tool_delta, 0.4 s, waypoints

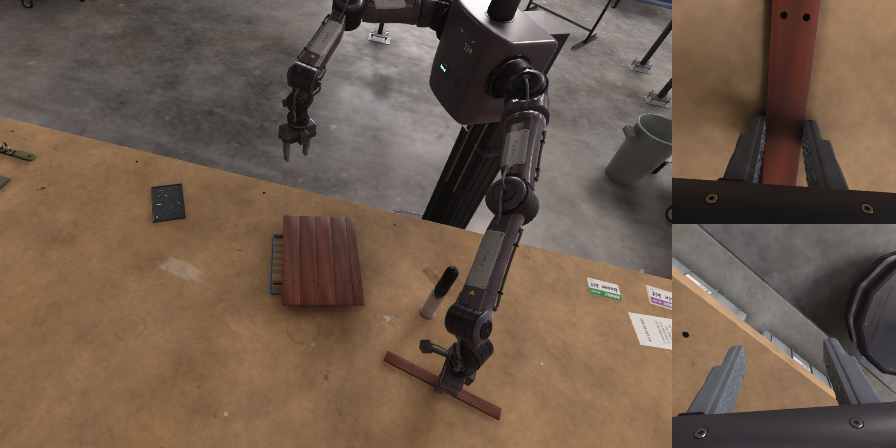R -17 929 1046, 0 100 0, 83 0 56, 60. L 397 1026 353, 0 100 0, 44 0 90, 28. Base. Camera 1038, 10 77 63, 99 -12 0

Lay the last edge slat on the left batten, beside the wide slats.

R490515471507472505489 L515504467497503503493 B500500500
